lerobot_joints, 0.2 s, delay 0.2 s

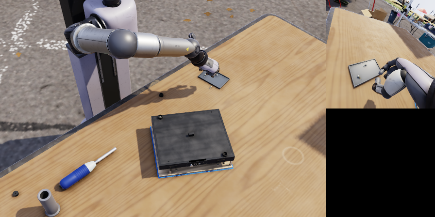R joints 119 4 62 105 -87 -29 71, 373 209 835, -32 19 -93, 76 64 -13, 4, tips 14 27 91, 15 51 92, 6 36 62, -8 34 56. Torso joints 645. Base. Camera 991 -598 1788, -47 44 -77, 67 75 1
{"j1.pos": 118.9, "j2.pos": 3.9, "j3.pos": 62.0, "j4.pos": 105.0, "j5.pos": -86.6, "j6.pos": -28.5, "j7.pos": 71.4, "grip.pos": 4, "thumb_x.pos": 14.5, "thumb_y.pos": 27.3, "thumb_z.pos": 90.6, "index_x.pos": 15.2, "index_y.pos": 50.9, "index_z.pos": 92.0, "middle_x.pos": 5.6, "middle_y.pos": 36.1, "middle_z.pos": 61.9, "ring_x.pos": -8.4, "ring_y.pos": 33.9, "ring_z.pos": 55.7, "t1.pos": 644.9, "forward.pos": 0.0, "left.pos": 0.0, "turn_left.pos": 0.0}

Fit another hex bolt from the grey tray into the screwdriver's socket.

{"j1.pos": 117.4, "j2.pos": 4.9, "j3.pos": 62.7, "j4.pos": 104.7, "j5.pos": -100.7, "j6.pos": -31.2, "j7.pos": 83.0, "grip.pos": 5, "thumb_x.pos": 14.6, "thumb_y.pos": 27.6, "thumb_z.pos": 90.9, "index_x.pos": 15.3, "index_y.pos": 50.3, "index_z.pos": 91.8, "middle_x.pos": 5.6, "middle_y.pos": 36.4, "middle_z.pos": 61.7, "ring_x.pos": -8.4, "ring_y.pos": 33.6, "ring_z.pos": 55.3, "t1.pos": 645.2, "forward.pos": 0.0, "left.pos": 0.2, "turn_left.pos": 0.0}
